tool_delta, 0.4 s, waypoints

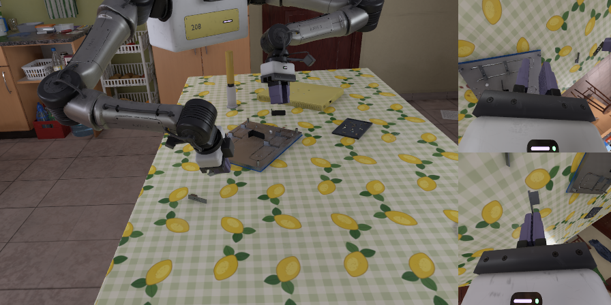R -43 450 776, 23 88 42, 12 -45 89, 1. L 126 373 1017, 3 90 -44, -73 -28 -62, 21. Base. Camera 571, -3 47 88, 100 6 0

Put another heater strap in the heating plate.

R446585507463464506499 L487587513490515523500 B500500500
